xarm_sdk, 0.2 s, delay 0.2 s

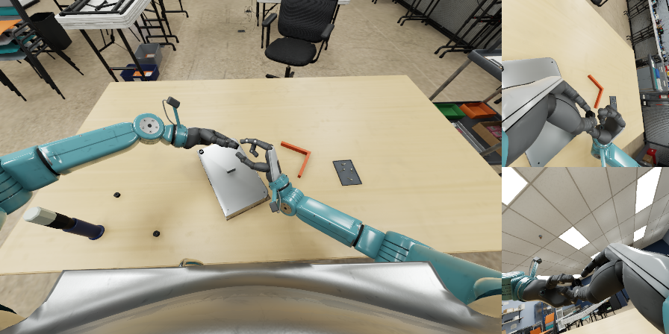R 455 17 958, 38 92 10, 63 -34 70, 13, tips 15 27 124, 15 67 125, 6 43 74. L 467 44 962, -35 -93 -11, -70 18 70, 6, tips 15 -32 124, 15 -61 125, 7 -44 67. Base. Head -1 58. Camera 131 -1 1368, 53 -1 -85, -2 -100 0
right.set_servo_cartesian([455.3, 17.0, 957.7, 81.5, -44.9, 163.8])
right.set_gripper_position(114)
right.move_thumb(15.1, 27.0, 124.2)
right.move_index(15.4, 66.6, 125.5)
right.move_middle(6.2, 43.2, 73.9)
left.set_servo_cartesian([467.0, 44.0, 962.1, 98.7, -45.3, -26.5])
left.set_gripper_position(51)
left.move_thumb(15.4, -31.8, 123.8)
left.move_index(15.5, -61.2, 125.0)
left.move_middle(6.8, -44.0, 67.4)
base.move(0.0, 0.0, 0.0)
head.move(-1.2, 57.7)

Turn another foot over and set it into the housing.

right.set_servo_cartesian([460.5, 28.7, 960.3, 81.6, -44.9, 163.7])
right.set_gripper_position(123)
right.move_thumb(14.9, 26.4, 124.4)
right.move_index(15.2, 66.9, 125.6)
right.move_middle(6.2, 43.2, 74.3)
left.set_servo_cartesian([467.0, 44.2, 962.1, 98.7, -45.3, -26.5])
left.set_gripper_position(0)
left.move_thumb(15.4, -35.8, 122.7)
left.move_index(16.5, -56.7, 123.8)
left.move_middle(6.7, -43.9, 67.9)
base.move(0.0, -0.2, 0.0)
